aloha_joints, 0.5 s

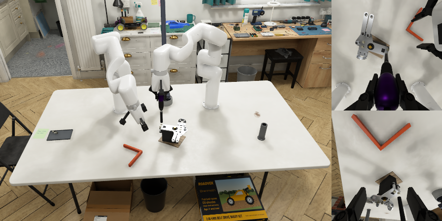R joints -46 6 62 120 14 59 78, 497 -160 955, -10 27 -96, -94 -35 0, 80. L joints 36 5 12 97 -1 77 -131, 400 -48 1072, 1 -1 -100, 0 -100 1, 35. Camera 1769 -90 1938, -82 4 -58, 6 100 -2
[0.633, 0.089, 0.217, 1.698, -0.017, 1.343, -2.291, 0.40, -0.804, 0.106, 1.075, 2.098, 0.236, 1.024, 1.364, 0.90]

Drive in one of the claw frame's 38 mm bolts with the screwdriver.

[0.632, 0.091, 0.218, 1.729, -0.018, 1.310, -2.291, 0.00, -0.804, 0.106, 1.075, 2.098, 0.237, 1.024, 1.364, 0.90]
